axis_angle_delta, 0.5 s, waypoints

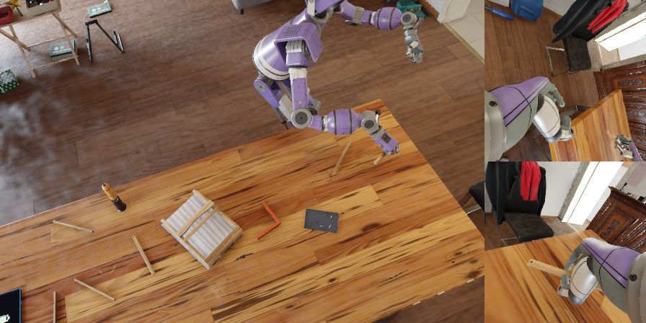R 584 -336 841, 13 10 -99, 96 -28 10, 3, tips 18 33 107, 18 58 108, 6 45 63, -10 43 56. L 555 192 933, 1 -98 -21, -71 -15 68, 12, tips 17 -28 106, 17 -67 107, 6 -43 74, -10 -40 66. Base. Camera 490 -1496 2397, -28 46 -84, 90 42 -7

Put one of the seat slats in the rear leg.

right position: 0.2 14.1 3.5; rotation: 0.18 0.30 0.94 30.2; gripper: 0.0; thumb: 0.0 0.5 -0.2; index: 0.1 -0.5 -0.3; middle: 0.0 -0.1 0.0; ring: 0.0 -0.1 0.0
left position: 2.4 -3.9 -3.1; rotation: -0.74 0.42 0.52 32.6; gripper: 1.3; thumb: 0.0 0.0 0.0; index: 0.0 0.0 0.0; middle: 0.0 0.1 -0.1; ring: 0.0 0.0 0.0
base: 0.0 0.0 0.0
